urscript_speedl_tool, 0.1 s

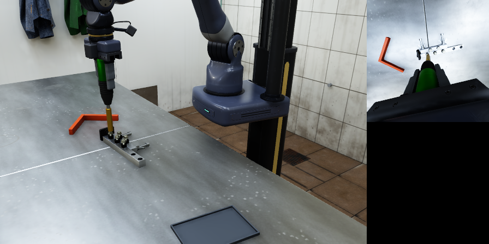R -215 264 902, 1 100 1, 69 0 -72, 36. Base. Camera 1218, 0 39 92, 100 0 0

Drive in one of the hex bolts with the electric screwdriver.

speedl(in_tool([0.007, 0.029, -0.009, 0.01, 0.01, -0.86]), a=5)
rq_move(255)
set_base([0.000, 0.000, 0.00])
